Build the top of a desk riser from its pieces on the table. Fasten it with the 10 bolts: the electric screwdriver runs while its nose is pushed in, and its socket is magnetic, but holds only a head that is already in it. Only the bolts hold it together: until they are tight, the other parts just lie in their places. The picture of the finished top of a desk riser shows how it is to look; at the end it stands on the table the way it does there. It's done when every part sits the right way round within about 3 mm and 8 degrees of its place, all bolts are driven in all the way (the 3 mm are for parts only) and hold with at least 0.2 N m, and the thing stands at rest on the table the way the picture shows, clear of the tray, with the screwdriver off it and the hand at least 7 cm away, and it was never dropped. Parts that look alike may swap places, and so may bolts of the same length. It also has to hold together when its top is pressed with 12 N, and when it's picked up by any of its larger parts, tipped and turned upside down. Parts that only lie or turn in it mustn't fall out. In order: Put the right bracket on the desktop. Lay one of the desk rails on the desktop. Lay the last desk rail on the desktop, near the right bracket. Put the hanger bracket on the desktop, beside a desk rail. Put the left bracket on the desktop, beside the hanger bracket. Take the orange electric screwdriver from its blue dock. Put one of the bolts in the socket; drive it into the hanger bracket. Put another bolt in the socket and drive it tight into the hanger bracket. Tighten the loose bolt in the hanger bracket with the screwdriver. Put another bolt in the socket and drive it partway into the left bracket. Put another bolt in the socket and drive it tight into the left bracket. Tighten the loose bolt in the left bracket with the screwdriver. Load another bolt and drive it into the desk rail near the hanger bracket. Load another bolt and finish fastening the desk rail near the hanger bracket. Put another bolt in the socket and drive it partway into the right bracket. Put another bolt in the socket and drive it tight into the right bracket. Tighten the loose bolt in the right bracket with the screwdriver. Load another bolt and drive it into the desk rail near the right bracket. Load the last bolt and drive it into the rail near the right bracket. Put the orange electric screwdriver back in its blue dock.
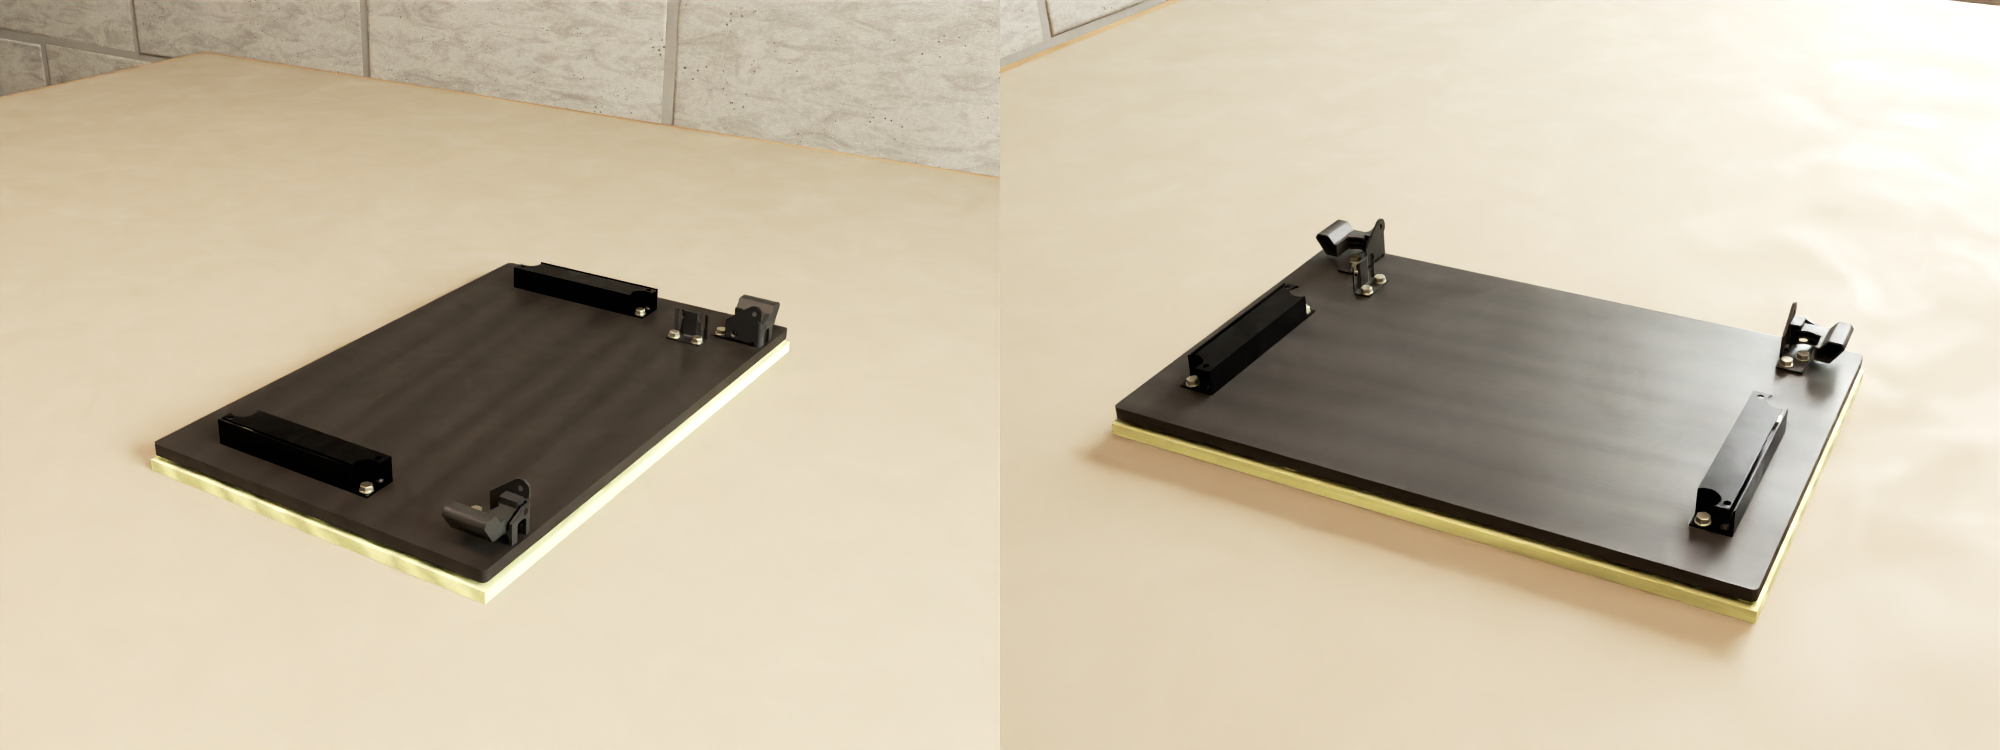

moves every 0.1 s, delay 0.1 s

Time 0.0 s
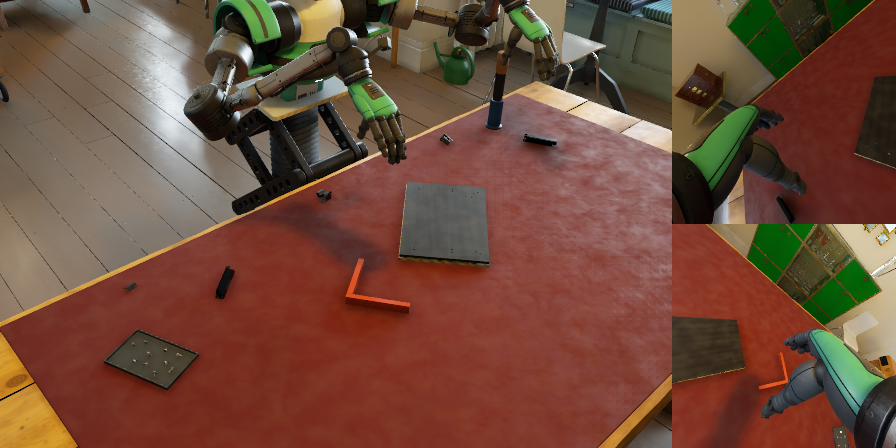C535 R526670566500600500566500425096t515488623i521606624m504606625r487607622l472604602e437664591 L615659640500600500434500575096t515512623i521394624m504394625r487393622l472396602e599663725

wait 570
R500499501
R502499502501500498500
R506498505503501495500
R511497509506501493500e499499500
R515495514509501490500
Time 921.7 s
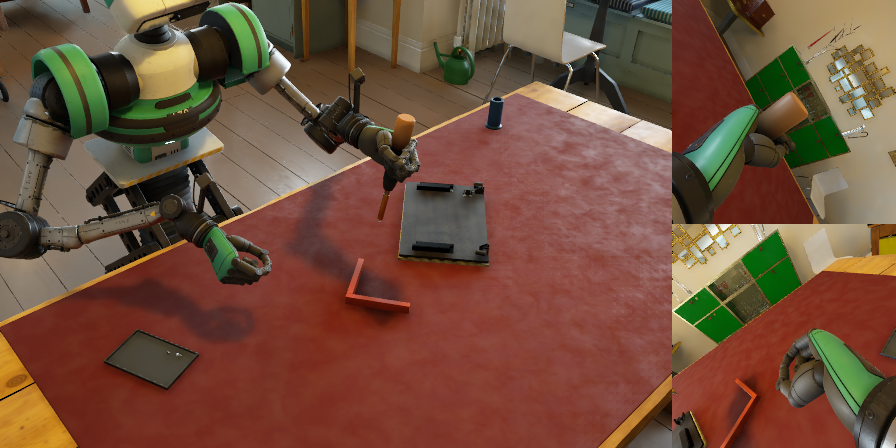C535 R472707510589544509507506400000t518541606i519550607m506543566r490541559l479539554e344702531 L536655520506501400402483494000t514451621i522457623m505453623r491467564l479464565e499697637

R475508484498500518500 L544515522501496496500
R475508484498499518500t502516489m500501499r500502499l500501499e491478484 L543518522501495495500e504498521
R476509485498499519500i503486490l500501500 L542521521501495496500
R476509485498500519500l500501500 L540522520501495496500
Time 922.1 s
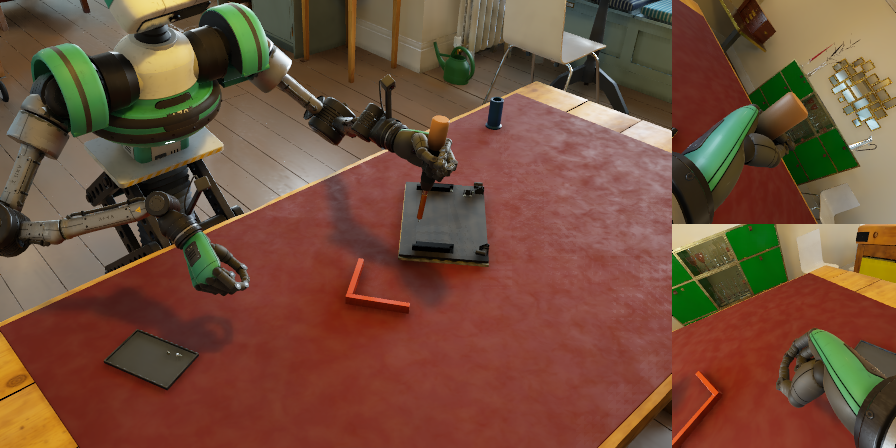C535 R461711504575566508506504400000t518541606i520550608m506544564r490542557l479541552e339694524 L555662529512501401401490488000t514451621i522457623m505453623r491467564l479464565e501696646

R476510485498500519500t502515490 L539524520501495496500e498502511
R475510484498500519500i503487490m500500501 L538525519501496496500
R476510484498500519500t502514491i503487491 L538525519501496496500
R476510485499501519500t502514490r500500501 L534526517501496496500
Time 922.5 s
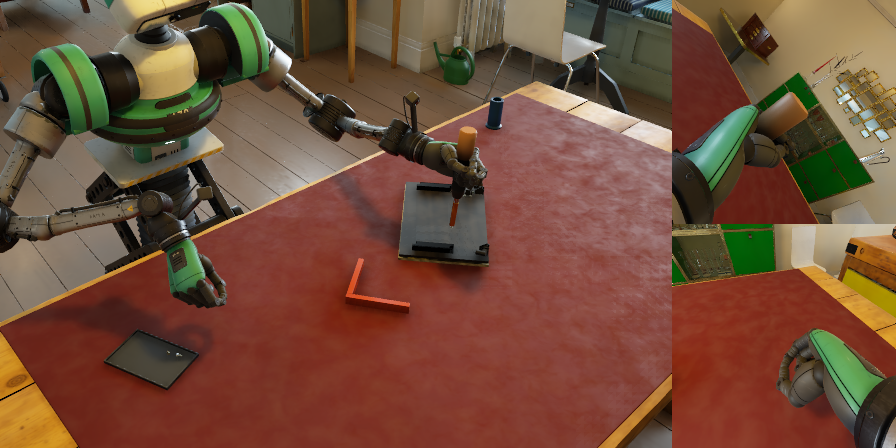C535 R450716497554584505506503400000t518541606i519550608m506544564r490543557l478541552e337688520 L572672537518500402402496482000t514451621i522457623m505453623r491467564l479464565e501697651

R476511485498500519500 L528527514501497497500
R476511485498500519500 L516526508500498499500e493508495
R475512485498500519500 L506524504
R476511485498500518500e504493494 L500518501
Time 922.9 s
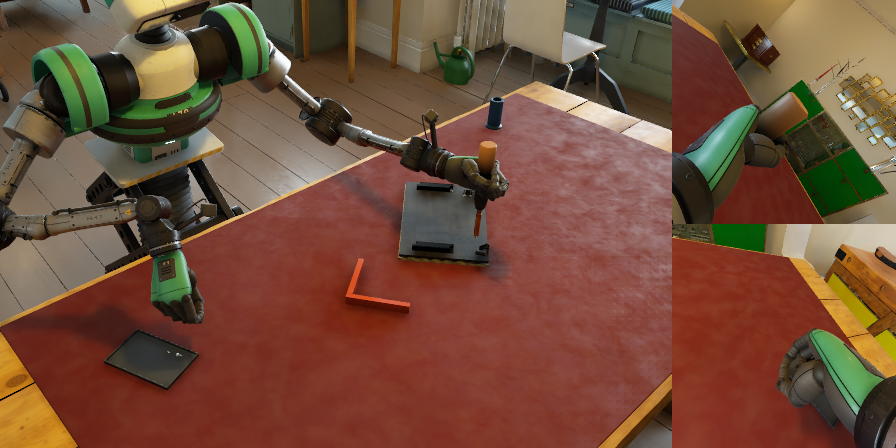C535 R439722490529596503505502400000t517541606i519550608m506544564r490543558l478541552e338685518 L584683543521500402402500479000t514451621i522457623m505453623r491467564l479464565e498700649

R477511486498500518500 L499512500501499500500
R480509488499501515500 L500505500
R485507492499500511500
R492504496499500506500
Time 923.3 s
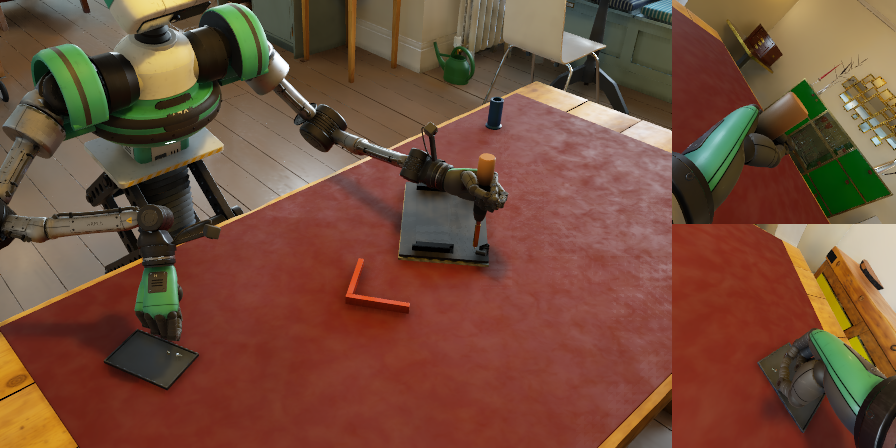C535 R429726484505600501504500400000t517541606i519550608m506544564r490543558l478541552e340683516 L584690543522500403403500478000t514451621i522457623m505453623r491467564l479464565e495703647

hold
hold
hold
hold
hold
